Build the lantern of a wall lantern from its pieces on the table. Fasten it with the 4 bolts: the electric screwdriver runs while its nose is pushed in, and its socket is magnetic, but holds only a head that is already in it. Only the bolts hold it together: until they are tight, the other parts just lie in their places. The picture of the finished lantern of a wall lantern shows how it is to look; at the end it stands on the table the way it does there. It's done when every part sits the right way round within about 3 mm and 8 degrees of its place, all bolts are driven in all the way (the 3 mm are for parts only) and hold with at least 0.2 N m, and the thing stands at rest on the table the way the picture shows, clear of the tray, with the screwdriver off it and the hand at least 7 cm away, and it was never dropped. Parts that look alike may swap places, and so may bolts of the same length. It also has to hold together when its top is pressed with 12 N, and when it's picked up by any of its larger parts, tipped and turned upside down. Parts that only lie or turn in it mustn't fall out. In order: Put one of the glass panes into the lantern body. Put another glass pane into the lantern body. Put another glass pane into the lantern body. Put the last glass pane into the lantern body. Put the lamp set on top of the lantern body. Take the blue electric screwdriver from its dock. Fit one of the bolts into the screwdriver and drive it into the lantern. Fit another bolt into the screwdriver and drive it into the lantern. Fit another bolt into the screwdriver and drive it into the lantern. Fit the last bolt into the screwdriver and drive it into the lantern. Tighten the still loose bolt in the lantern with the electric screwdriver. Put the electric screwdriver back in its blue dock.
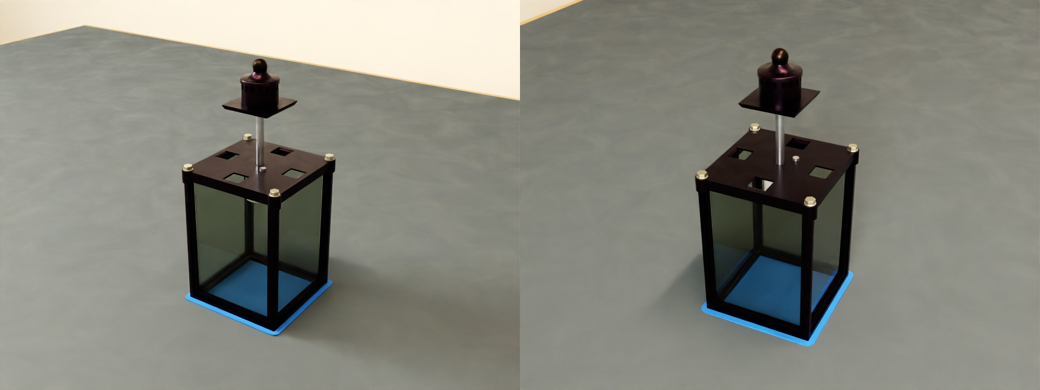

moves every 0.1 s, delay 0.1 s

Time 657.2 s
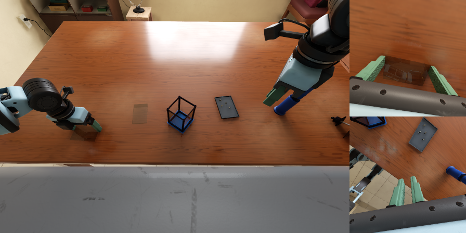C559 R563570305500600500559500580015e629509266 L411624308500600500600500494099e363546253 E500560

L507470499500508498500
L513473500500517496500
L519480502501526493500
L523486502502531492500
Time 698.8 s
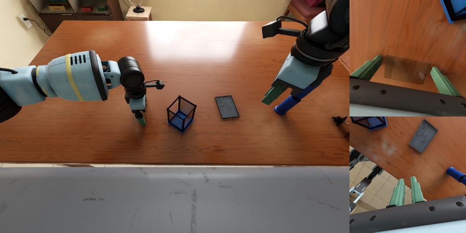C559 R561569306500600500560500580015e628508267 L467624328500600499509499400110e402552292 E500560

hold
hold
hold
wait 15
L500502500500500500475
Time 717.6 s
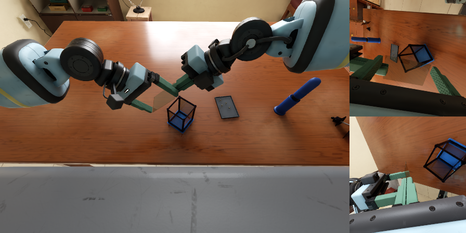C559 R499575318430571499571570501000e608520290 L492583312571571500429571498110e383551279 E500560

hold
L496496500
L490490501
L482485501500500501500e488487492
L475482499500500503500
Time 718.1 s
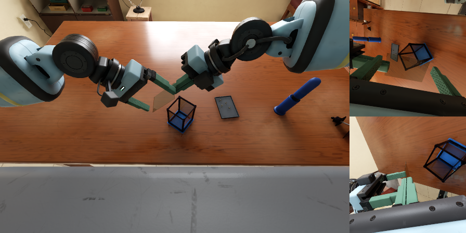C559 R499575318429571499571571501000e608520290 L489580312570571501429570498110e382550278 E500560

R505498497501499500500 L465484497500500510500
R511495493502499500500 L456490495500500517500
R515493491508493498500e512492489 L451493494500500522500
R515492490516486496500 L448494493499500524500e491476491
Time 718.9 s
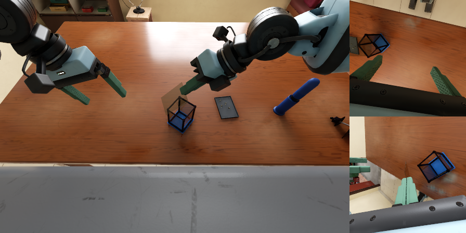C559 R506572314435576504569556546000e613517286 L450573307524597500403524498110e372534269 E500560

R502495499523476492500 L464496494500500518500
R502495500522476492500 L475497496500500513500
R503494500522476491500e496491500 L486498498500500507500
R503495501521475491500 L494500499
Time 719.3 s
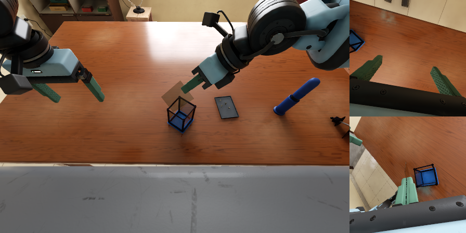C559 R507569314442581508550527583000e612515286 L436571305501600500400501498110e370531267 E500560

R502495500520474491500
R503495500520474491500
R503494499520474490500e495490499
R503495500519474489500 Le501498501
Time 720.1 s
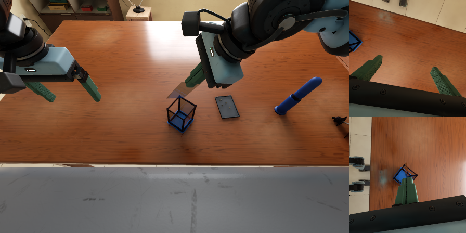C559 R510563313457589519473468591000e608507286 L435569304500600500400500498110e370529266 E500560

R503496500515473488500
R503497500514474488500
R503502499511479490500e496495500
R503511498508485493500
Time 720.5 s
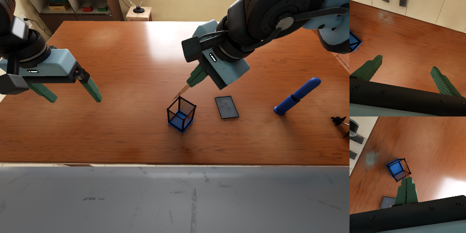C559 R511563313465591523435458564000e606505286 L435570305500600500400500498110e370529266 E500560

R502520498504492496500
R502526499501497499500
R502525500
R501520500e499507503
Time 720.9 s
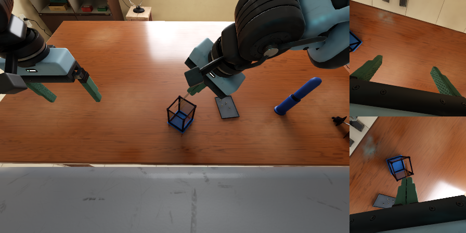C559 R512571312467591524427459554000e605507288 L435570305500600500400500498110e370529266 E500560

R500512500
R500505499
hold
hold
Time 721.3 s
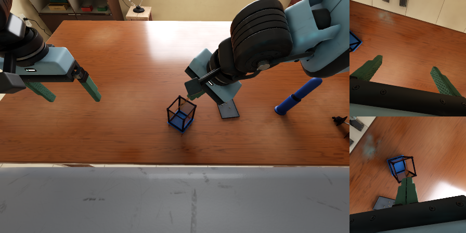C559 R512575312467591524427459554000e605508288 L435569304500600500400500498110e370529266 E500560

hold
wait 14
R500502501
R499506503
R498511504
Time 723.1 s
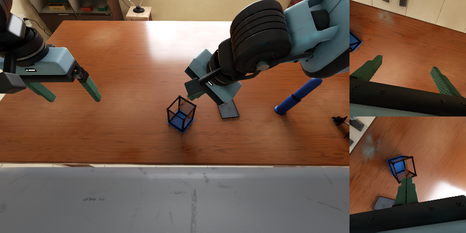C559 R512576312467591524427459554000e605509288 L435569304500600500400500498110e370529266 E500560

R497515503
R497520504
R496526504
R495529505
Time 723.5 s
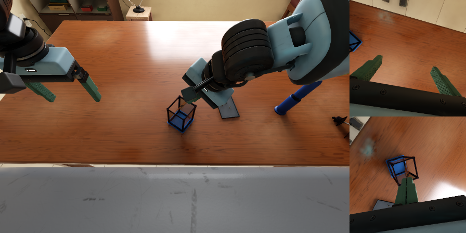C559 R511582314467591524427459554000e603512291 L435569304500600500400500498110e370529266 E500560

R494529504e489514509
R494527504
R495522503
R497517502
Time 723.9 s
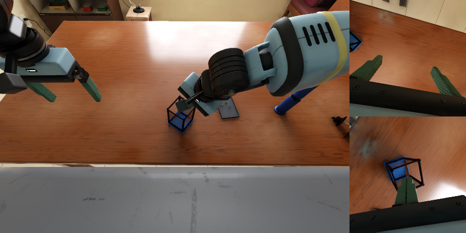C559 R508595316467591524427459554000e599519295 L435570305500600500400500498110e370529266 E500560

R498510502
R499506501
hold
hold
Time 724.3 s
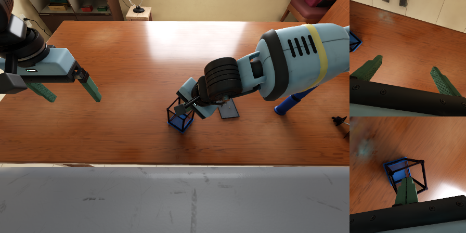C559 R508600317467591524427459554000e598523296 L435570305500600500400500498110e370529266 E500560

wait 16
R500501500
R499502500
R498503500
R499503500
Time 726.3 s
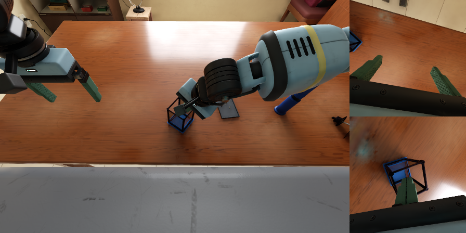C559 R507601317467591524427459554000e598523296 L435570305500600500400500498110e370529266 E500560

R500502500
R500501501
R499502501
hold
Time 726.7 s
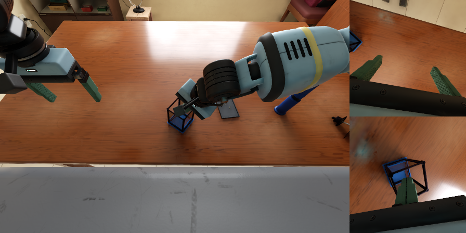C559 R507602317467591524427459554000e597524296 L435570305500600500400500498110e370529266 E500560

R499502500
hold
R500500500
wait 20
R501500499
R502499499
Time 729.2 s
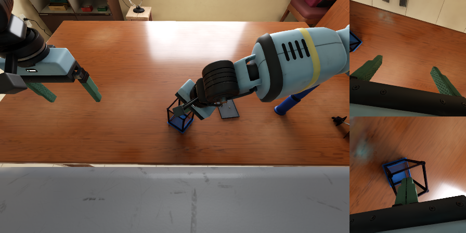C559 R507602317467591524427459554000e597524297 L435570305500600500400500498110e370529266 E500560

hold
R500500500
R499501500
hold
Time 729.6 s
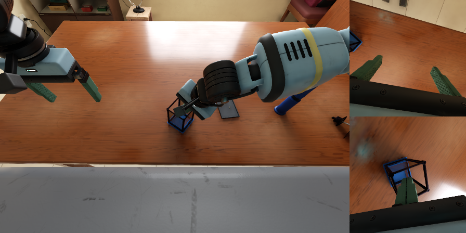C559 R507602317467591524427459554000e597524296 L435570305500600500400500498110e370529266 E500560

R499501500
R499501501
R499501501
R499501500
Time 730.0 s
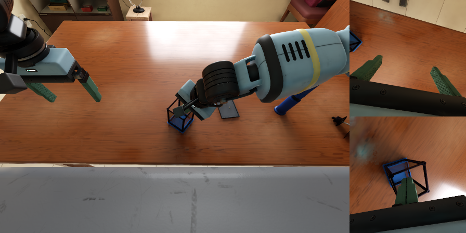C559 R507602317467591524427459554000e597525297 L435570305500600500400500498110e370529266 E500560

R500502500
hold
R500501501
R499501501
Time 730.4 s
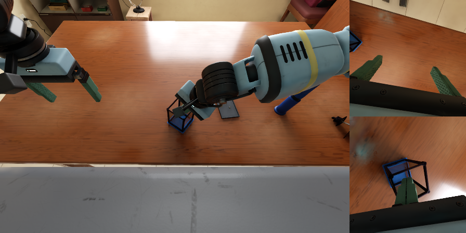C559 R507603317467591524427459554000e597525297 L435570305500600500400500498110e370529266 E500560

R499502501
R500500500
hold
hold
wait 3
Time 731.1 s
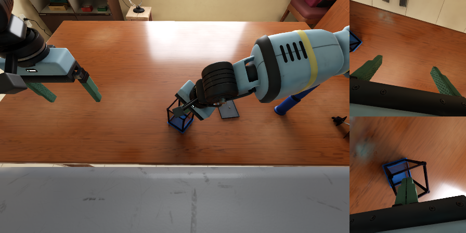C559 R507603317467591524427459554000e597525297 L435570305500600500400500498110e370529266 E500560

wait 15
R499500501
R497499502501500500514
R495497504501500501510
R494496505502501502509
R493495505502500503500
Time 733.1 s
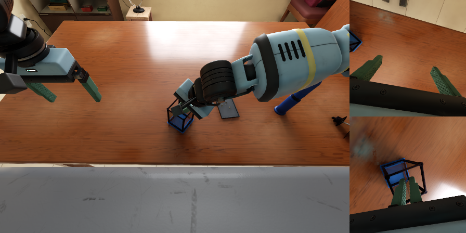C559 R505602318466591525427458554011e596525297 L435570305500600500400500498110e370529266 E500560

R491494506502500503507
R491494507502500503500
R492495507502500503500
R493497506503500503500
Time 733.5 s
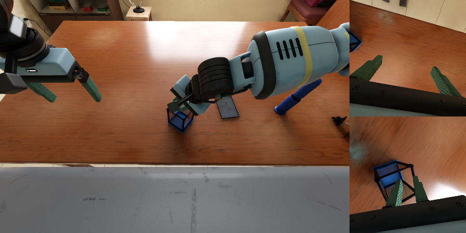C559 R502600321462588528429453553025e595525297 L435570305500600500400500498110e370529266 E500560

R494498504
R495499503501500501500
R495499503
R496499503
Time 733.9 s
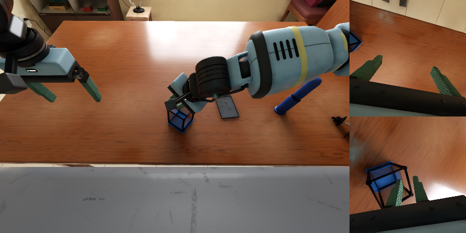C559 R499599323460586530431450552025e594526298 L435570305500600500400500498110e370529266 E500560

R497499502
R498500501
R499501501
hold
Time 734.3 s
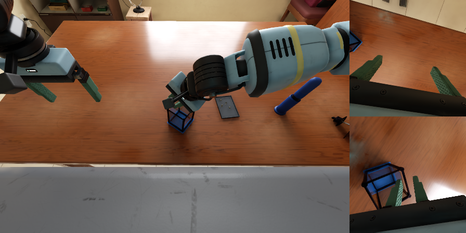C559 R498599323460586530431450552025e593526298 L435570305500600500400500498110e370529266 E500560

hold
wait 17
R500500500500500501492
hold
R500500500500500500500
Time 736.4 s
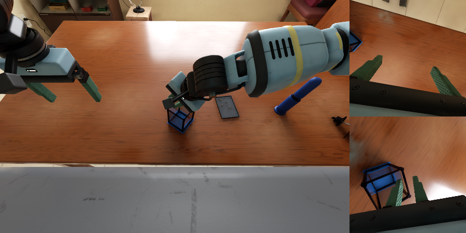C559 R498599323459586530431449552018e593527298 L435570305500600500400500498110e370529266 E500560

hold
hold
hold
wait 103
R501497499
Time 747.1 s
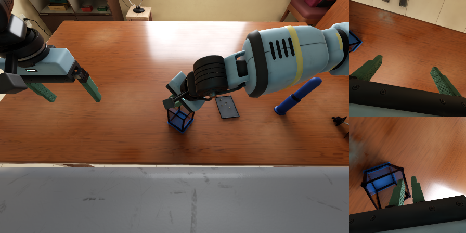C559 R498599323459586530431449552017e593527298 L435570305500600500400500498110e370529266 E500560

R503490498
R507481497499501500504
R515473496498504500500e515480491
R526474496495508501500
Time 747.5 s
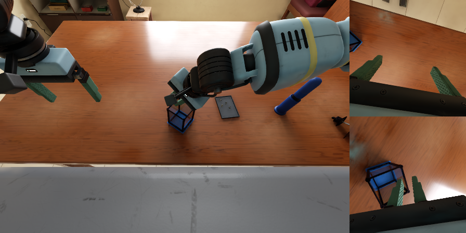C559 R499595323460586530431450552021e595524297 L435570305500600500400500498110e370529266 E500560

R539485494492513502500
R549496493490516502505
R552500493490517501500e540499473
R552500494489518501504
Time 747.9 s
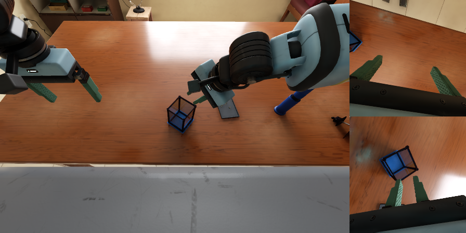C559 R518588320463589527445456571026e609520290 L435570305501600500400501498110e370529266 E500560

R552499494490518501500
R552500494490518500504e534502468
R552501494490519500500 Le500499500
R551501494491519500504e528504466
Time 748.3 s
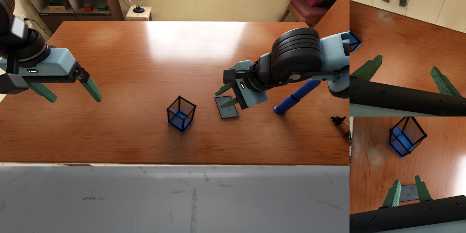C559 R540588318469592523468467589034e625522277 L435570305501600500400501498110e370530266 E500560

R551502493491519500500 Le500503501
R551497496492519500504e522503465
R552501495491519499500
R551496497492519499504
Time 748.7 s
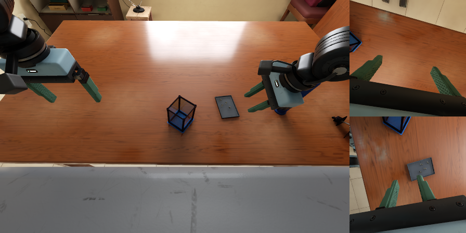C559 R563587315475595519495479598042e637525261 L435570305501600500400501498110e370529266 E500560

R552500495492519499500
R553497495493519499504
R553497494493520498500
R553497494493520498504
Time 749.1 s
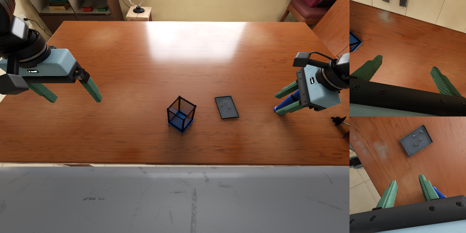C559 R585587314481597514524491597050e643528247 L435570305501600500400501498110e370529266 E500560

R553498494493520498500
R552499495494519498504
R552500495494519497500
R552499495495520497504
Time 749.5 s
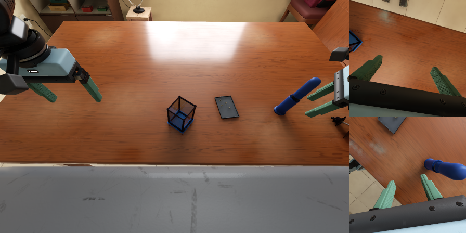C559 R605586311486598510548498588058e646532236 L435570305501600500400501498110e370529266 E500560

R551499494495520497500
R550500493495520497503
R549499495495519496500
R545499497496517496500
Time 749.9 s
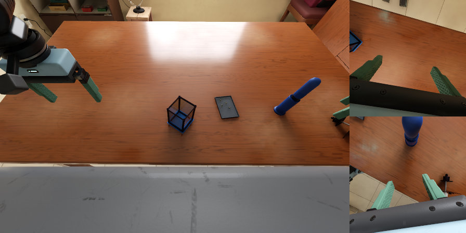C559 R630586309493600505574502567065e647534230 L435570305501600500400501498110e370529266 E500560

R537500498497514497500
R534503497498512497505
R537506496498511497500
R542512495498510498500
